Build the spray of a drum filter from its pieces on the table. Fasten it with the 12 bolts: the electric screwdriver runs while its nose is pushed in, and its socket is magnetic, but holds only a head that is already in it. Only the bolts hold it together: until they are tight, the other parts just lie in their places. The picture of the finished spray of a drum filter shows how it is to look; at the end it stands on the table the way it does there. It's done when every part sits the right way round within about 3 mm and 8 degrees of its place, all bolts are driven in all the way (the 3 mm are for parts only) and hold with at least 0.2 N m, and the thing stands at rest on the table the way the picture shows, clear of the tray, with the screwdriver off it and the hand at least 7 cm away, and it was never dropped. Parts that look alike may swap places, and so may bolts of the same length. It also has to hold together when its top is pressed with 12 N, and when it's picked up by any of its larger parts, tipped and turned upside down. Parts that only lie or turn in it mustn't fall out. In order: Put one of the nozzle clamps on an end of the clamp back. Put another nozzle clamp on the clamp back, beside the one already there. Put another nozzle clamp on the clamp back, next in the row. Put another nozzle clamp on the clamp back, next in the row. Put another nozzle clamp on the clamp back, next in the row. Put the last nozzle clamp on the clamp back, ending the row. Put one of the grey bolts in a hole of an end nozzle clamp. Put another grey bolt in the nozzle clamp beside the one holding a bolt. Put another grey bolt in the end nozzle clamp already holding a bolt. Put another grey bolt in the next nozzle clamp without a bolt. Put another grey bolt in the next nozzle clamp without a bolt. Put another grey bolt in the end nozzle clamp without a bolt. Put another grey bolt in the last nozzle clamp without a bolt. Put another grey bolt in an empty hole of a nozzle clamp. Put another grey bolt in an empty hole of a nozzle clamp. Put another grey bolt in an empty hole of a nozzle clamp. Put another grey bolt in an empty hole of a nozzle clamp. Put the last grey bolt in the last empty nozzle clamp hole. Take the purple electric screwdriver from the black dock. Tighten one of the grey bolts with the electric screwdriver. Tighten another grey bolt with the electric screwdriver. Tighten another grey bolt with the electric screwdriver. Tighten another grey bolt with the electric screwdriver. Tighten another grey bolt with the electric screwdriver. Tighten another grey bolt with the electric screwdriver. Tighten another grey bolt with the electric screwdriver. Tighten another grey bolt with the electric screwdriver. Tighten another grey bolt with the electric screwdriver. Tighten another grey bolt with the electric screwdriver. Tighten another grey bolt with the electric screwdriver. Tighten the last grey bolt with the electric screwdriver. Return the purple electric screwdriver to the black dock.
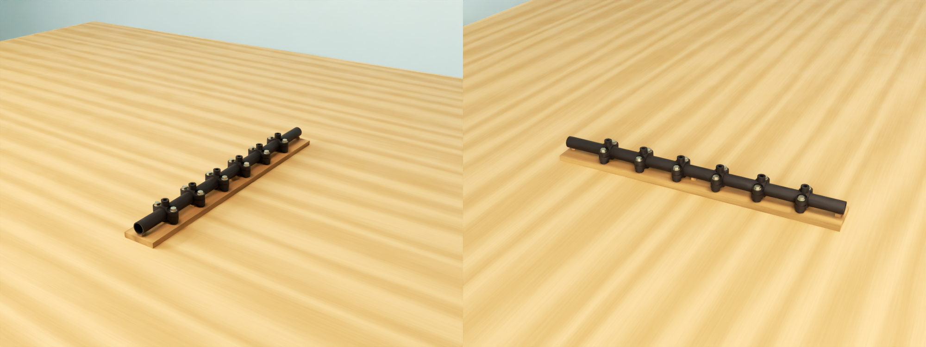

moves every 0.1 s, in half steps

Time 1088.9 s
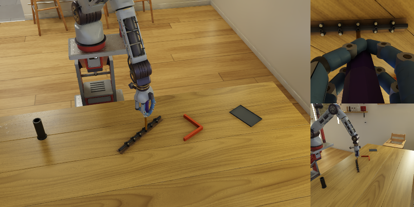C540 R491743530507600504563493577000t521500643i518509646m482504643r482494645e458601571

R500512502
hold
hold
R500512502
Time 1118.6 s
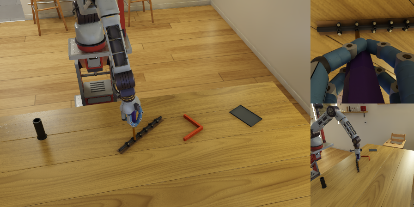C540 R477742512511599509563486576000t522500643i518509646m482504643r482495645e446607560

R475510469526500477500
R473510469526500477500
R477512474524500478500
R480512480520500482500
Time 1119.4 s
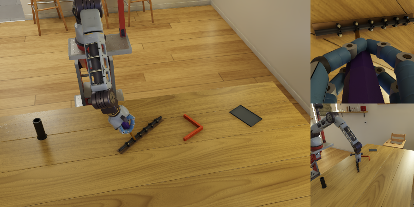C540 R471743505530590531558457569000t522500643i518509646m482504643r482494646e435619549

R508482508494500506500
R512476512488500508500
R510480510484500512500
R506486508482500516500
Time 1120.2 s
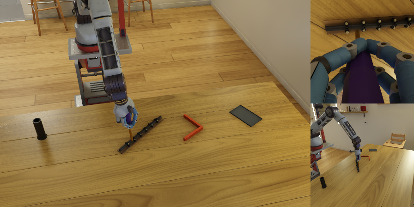C540 R472739507514598511563482576000t522500643i518509646m482504643r482494646e442607559

R502498504486502512500
R502496502
hold
hold
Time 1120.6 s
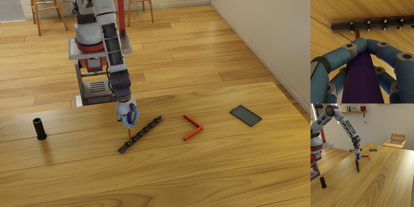C540 R473739507509599505564490576000t522500643i518509646m482504643r482494646e444605561

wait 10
R496498496
R494500492
R492500490
R492498490
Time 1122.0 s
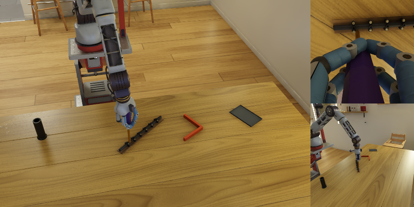C540 R472739506509599505564490576000t522500643i518509646m482504643r482494646e443606560

R492498490
R494500494
R496502498
R498502500
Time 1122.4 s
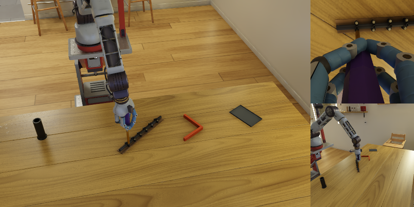C540 R470740505509599505564490576000t522500643i518509646m482504643r482494646e442606559

R500504500
hold
R500500500
R500498500
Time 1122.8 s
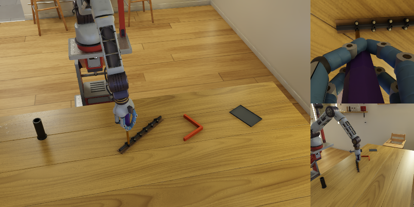C540 R470740504509599505564490576000t522500643i518509646m482504643r482494646e443607559

hold
hold
hold
hold
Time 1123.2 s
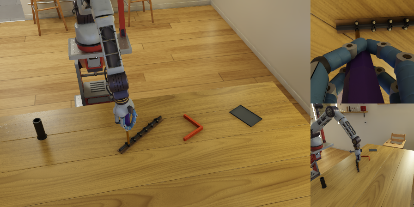C540 R471740504509599505564490576000t522500643i518509646m482504643r482494646e443607559

hold
hold
R498498500
R498498502
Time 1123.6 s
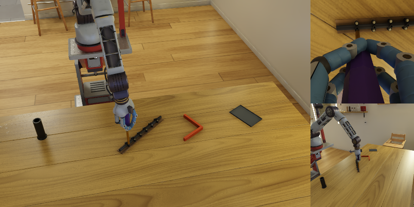C540 R470740504509599505564490576000t522500643i518509646m482504643r482494646e443607559

hold
hold
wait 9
R500502500
R500506500
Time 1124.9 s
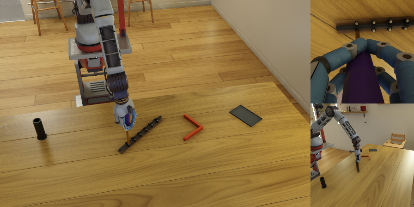C540 R470740505509599505564490576000t522500643i518509646m482504643r482494646e442606559

R500508500
R500508502
R500510502
R500510502
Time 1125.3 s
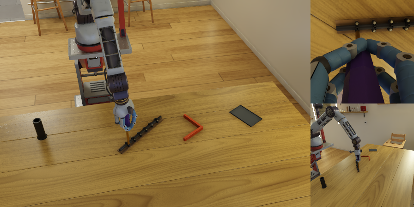C540 R470741505509599505564491576000t522500643i518509646m482504643r482494646e443607559

hold
R500510502
R500510502
hold
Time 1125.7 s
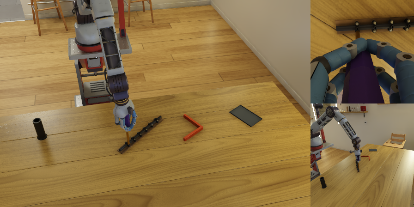C540 R470742505509599504564491576000t522500643i518509646m482504643r482494646e443607559

R500510502
R502512502
hold
hold
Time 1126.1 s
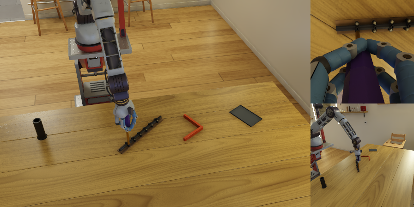C540 R471742505509599504564491576000t522500643i518509646m482504643r482494646e443608559

hold
R500512502
hold
hold
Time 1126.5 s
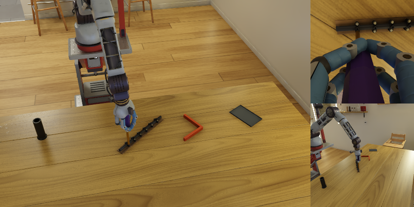C540 R471742505509600504564491576000t522500643i518509646m482504643r482494646e443608558

hold
R500512502500500500500
hold
hold
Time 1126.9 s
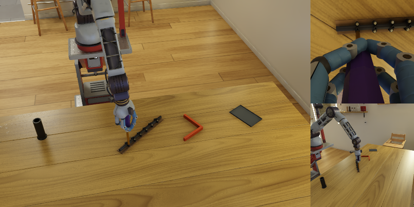C540 R471742505509600504564491576000t522500643i518509646m482504643r482495646e443608558

hold
R500512502
hold
hold
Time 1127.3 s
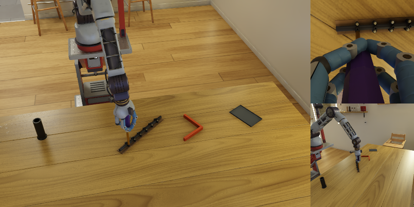C540 R471743505509600504564491576000t522500643i518509646m482504643r482495646e443608558

R500512502
hold
hold
hold
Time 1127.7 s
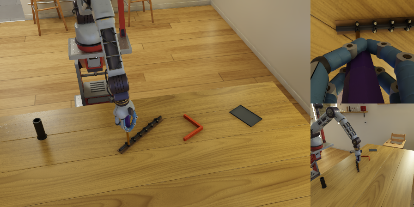C540 R471743505509600504564491576000t522500643i518509646m482504643r482495646e443608558

R500512502
hold
hold
hold
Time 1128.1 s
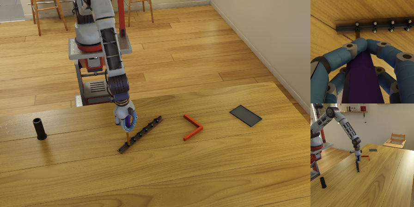C540 R471743505509600504564491576000t522500643i518509646m482504643r482495646e443608558

R500512502
hold
hold
hold
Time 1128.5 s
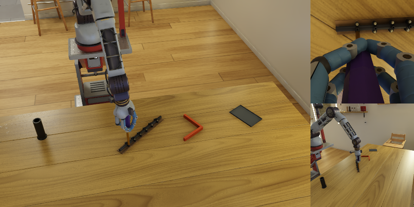C540 R471743505509600504564491576000t522500643i518509646m482504643r482495645e443608558

hold
R500512502
hold
hold
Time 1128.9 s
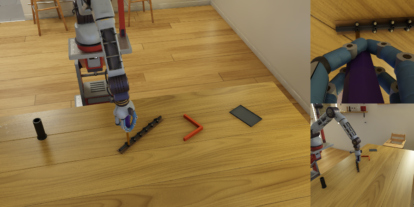C540 R471743505509600504564491576000t522500643i518509646m482504643r482495645e443608558

hold
hold
hold
hold
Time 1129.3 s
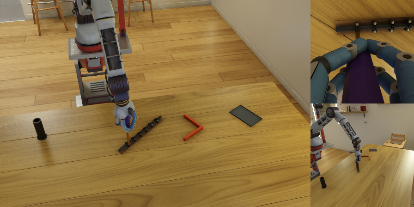C540 R471743505509600504564491576000t522500643i518509646m482504643r482495645e443608558

hold
hold
hold
hold
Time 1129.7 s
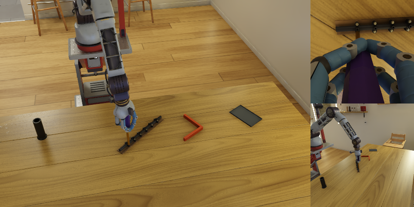C540 R471743505509600504564491576000t522500643i518509646m482504643r482495645e443608558

hold
hold
hold
hold
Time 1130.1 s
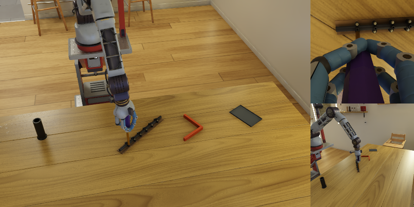C540 R471743505509600504564491576000t522500643i518509646m482504643r482495645e443608558

hold
hold
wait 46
R500510500502500500500
R496504496506500496500
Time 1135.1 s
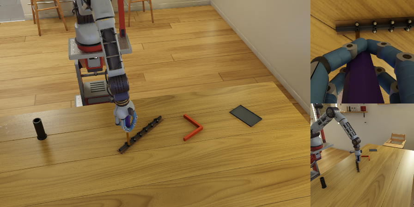C540 R471743505509600505564491576000t522500643i518509646m482504643r482495645e443608558

R490498492510500492500
R482498482516500486500
R479504474524500480500
R475510467528500477500
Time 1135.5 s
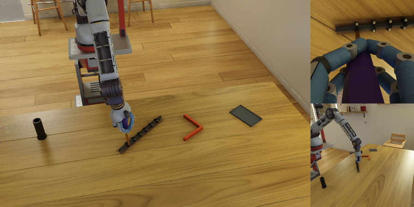C540 R468742501517597515563478574000t522500643i518509646m482504643r482495646e438612554

R475510469526500477500
R479510474522500480500
R482510480518500484500
R490506488512500490500
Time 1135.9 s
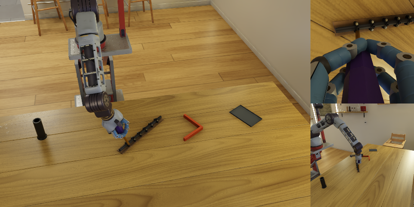C540 R464743497529591530559458569000t522500643i518509646m482504643r482495646e431623546

R496500496504500496500
R502492502
R504486506496500504500
R508482508492500508500
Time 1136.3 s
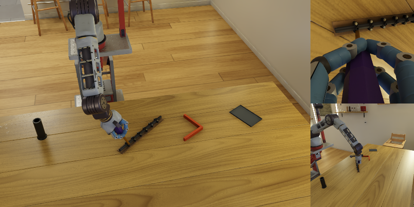C540 R464742497530590531558457569000t522500643i518509646m482504643r482494646e431623546

R510480512488500510500
R506480508
R496482504496502504500
R476482504500506504500
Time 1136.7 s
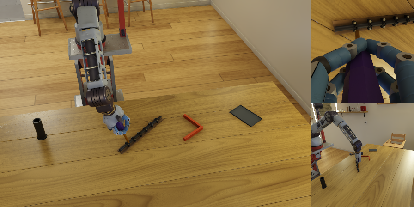C540 R465739498526593526560463571000t522500643i518509646m482504643r482494646e432617550

R458476507500510504500
R434472511500514506500
R418472512500518508500
R406470518502522508500
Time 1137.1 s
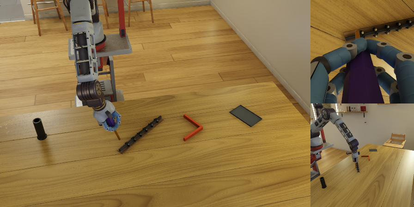C540 R453734500525594523568466565000t522500643i518509646m482504643r482494646e426610552

R400474522502524508500
R396476520500524508500
R396476518500524510500
R394476520498526510500
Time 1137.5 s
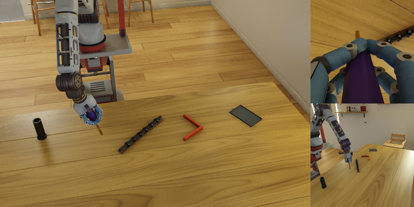C540 R432730504523595519580470552000t522500643i518509646m482504643r482494646e415602557

R393476524498526510500
R393474526498526508500
R395472524498526508500
R397472526496526510500
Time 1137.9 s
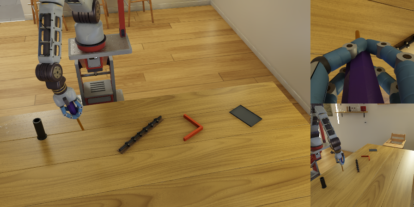C540 R411725508521597513590475537000t522500643i518509646m482504643r482494646e403594563

R399474528496526510500
R397476528496526510500
R397476524496526508500
R399476524494526508500
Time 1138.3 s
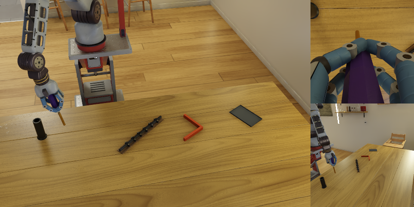C540 R390720514517598507596482520000t522500643i518509646m482504643r482494646e394588571

R401476524494526510500
R405478526494526510500
R411482524494526510500
R426486522494522508500
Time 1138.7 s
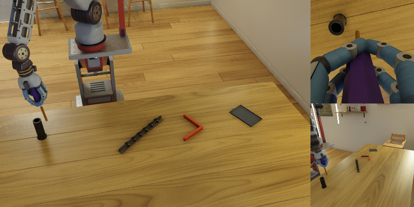C540 R371716518512599499599488503000t522500643i518509646m482504643r482494646e386584578

R444490519496516506500
R464496511498508504500
R482500506500504502500
R494502502500502502500
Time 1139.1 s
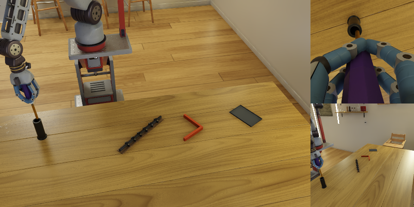C540 R362716521510599496599490496000t522500643i518509646m482504643r482494646e383583581

hold
hold
hold
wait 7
R500502500
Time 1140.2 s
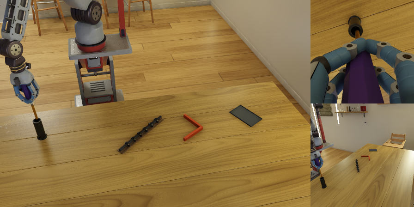C540 R362716521509600496599491495000t522500643i518509646m482504643r482494646e383583581

R500506500
R500510500
R500510500
R500510500
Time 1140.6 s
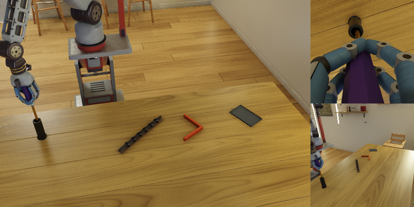C540 R362718521509600496599491495000t522500643i518509646m482504643r482494646e382584580

R500508500
R500508500
R498508502
R498506502
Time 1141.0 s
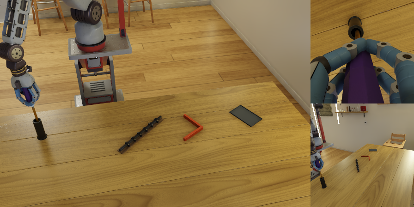C540 R362720521509600496599491495000t522500643i518509646m482504643r482494646e382585579

hold
hold
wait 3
R500506500
R502532500
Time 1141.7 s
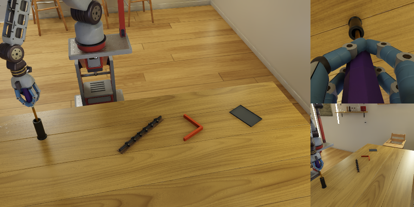C540 R362721521509600496599491495000t522500643i518509646m482504643r482494646e382585578

R502560500
R502572500
R500570500
R498568502
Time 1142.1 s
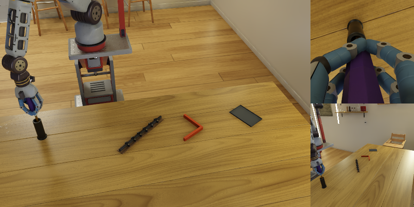C540 R362736521509600496599491495000t522500643i518509646m482504643r482494646e378593571

R498562504
R498538504
hold
hold
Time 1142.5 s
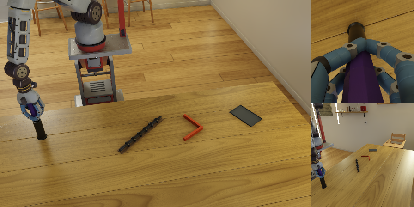C540 R362742521509600496599491495000t522500643i518509646m482504643r482494646e376598567

hold
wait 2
R502500496
R502504494
R502508494
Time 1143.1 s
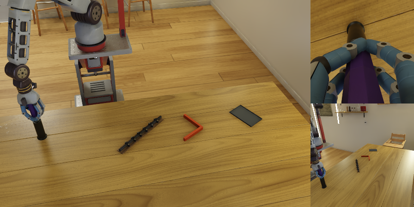C540 R362743521509600496599491495000t522500643i518509646m482504643r482494646e376599567

R500510498
R500508498
R498506500
R500506500
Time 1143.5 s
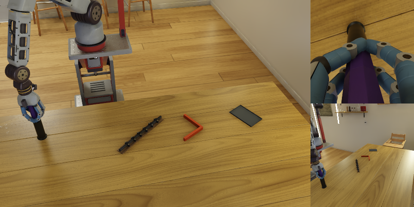C540 R362745520509600496599491495000t522500643i518509646m482504643r482494646e376600565

R500508500
R500506500
R500498500
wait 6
R502500500m500472481r500535475
Rt497513492i500471482m500479488r500527483
Rt498500499i500488494m500495498r500509495
Rt498490503i500502500m500507503r500495500
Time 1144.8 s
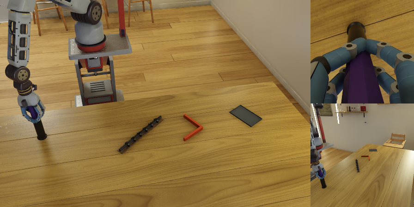C540 R362745520509600496599491495000t522499643i518509646m482504643r482494646e376601565

Rt497488503i500503500m500508503r500494500
Rt497487504i500504500m500507503r500494501
Rt497488504i500502500r500495501
Rt496488504r500495501
